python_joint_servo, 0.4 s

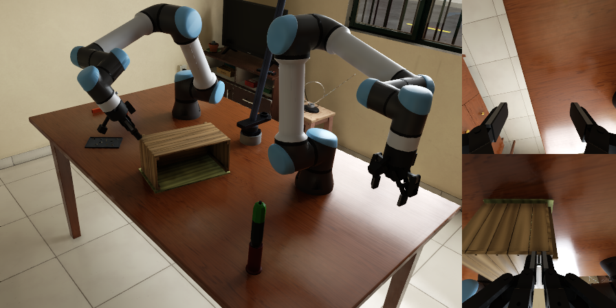R joints 17 31 72 76 75 -155, 558 -61 944, -50 11 -86, -20 -98 -1, 6. L joints -78 -10 112 102 90 -90, 275 794 1021, -1 -1 -100, -21 -98 1, 84. Camera 1223 1163 1638, -60 -63 -49, -74 67 4
right.servo_j([0.300, 0.542, 1.265, 1.330, 1.312, -2.702])
right.gripper.move(0.006)
left.servo_j([-1.361, -0.171, 1.949, 1.776, 1.575, -1.571])
left.gripper.move(0.084)

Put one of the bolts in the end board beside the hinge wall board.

right.servo_j([0.301, 0.542, 1.270, 1.336, 1.312, -2.701])
right.gripper.move(0.007)
left.servo_j([-1.359, -0.174, 1.952, 1.781, 1.578, -1.569])
